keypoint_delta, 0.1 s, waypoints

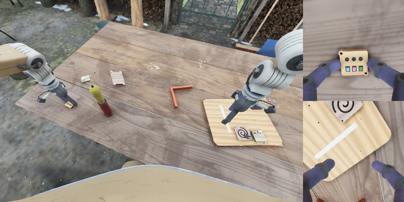R 324 485 244, 0 100 0, -64 0 -77, 61, tips 0 -39 146, 0 39 147. L -439 586 366, 1 100 0, -89 1 45, 40, tips 0 30 146, 0 -27 146. Base. Head 0 57. Camera 601, 0 84 54, 100 0 0

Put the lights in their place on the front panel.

R499500500503499504498500497t500500499i500500500 L500501499515501494487501508t500491498i500511497 B500501500 E497500
